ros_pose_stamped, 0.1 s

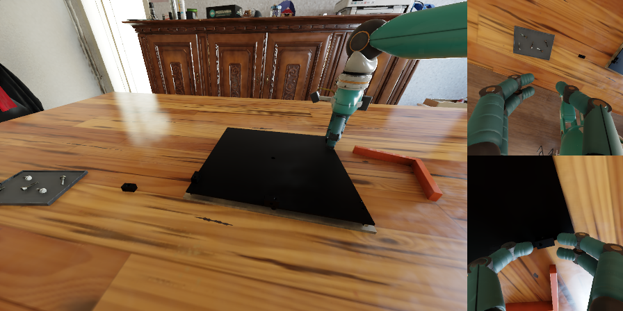R 582 -304 776, 0 0 -100, 81 -59 0, 32, tips 0 -25 129, 12 24 131, -12 23 130. L 423 331 997, 0 0 -100, 7 -100 0, 32, tips 0 25 145, 12 -25 146, -12 -24 147. Base. Camera 193 -6 1000, 84 -6 -54, -7 -100 0
right_pose: {position: {x: 0.5824, y: -0.3042, z: 0.7763}, orientation: {x: 0.892, y: 0.451, z: 0.001, w: 0.001}}
right_gripper: {position: 0.0320}
right_thumb: {thumb_x: 0.0000, thumb_y: -0.0254, thumb_z: 0.1293}
right_index: {index_x: 0.0115, index_y: 0.0240, index_z: 0.1306}
right_middle: {middle_x: -0.0115, middle_y: 0.0233, middle_z: 0.1302}
left_pose: {position: {x: 0.4228, y: 0.3305, z: 0.9968}, orientation: {x: 0.999, y: 0.037, z: 0.000, w: 0.000}}
left_gripper: {position: 0.0322}
left_thumb: {thumb_x: 0.0000, thumb_y: 0.0251, thumb_z: 0.1450}
left_index: {index_x: 0.0115, index_y: -0.0245, index_z: 0.1465}
left_middle: {middle_x: -0.0115, middle_y: -0.0240, middle_z: 0.1466}
base: {forward: 0.0000, left: 0.0000, turn_left: 0.000}

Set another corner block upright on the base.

right_pose: {position: {x: 0.5823, y: -0.3041, z: 0.7851}, orientation: {x: 0.892, y: 0.451, z: 0.001, w: 0.001}}
right_gripper: {position: 0.0321}
right_thumb: {thumb_x: 0.0000, thumb_y: -0.0256, thumb_z: 0.1294}
right_index: {index_x: 0.0115, index_y: 0.0236, index_z: 0.1308}
right_middle: {middle_x: -0.0115, middle_y: 0.0234, middle_z: 0.1298}
left_pose: {position: {x: 0.4237, y: 0.3214, z: 0.9885}, orientation: {x: 1.000, y: 0.024, z: 0.000, w: 0.000}}
left_gripper: {position: 0.0356}
left_thumb: {thumb_x: 0.0000, thumb_y: 0.0268, thumb_z: 0.1450}
left_index: {index_x: 0.0115, index_y: -0.0263, index_z: 0.1465}
left_middle: {middle_x: -0.0115, middle_y: -0.0259, middle_z: 0.1466}
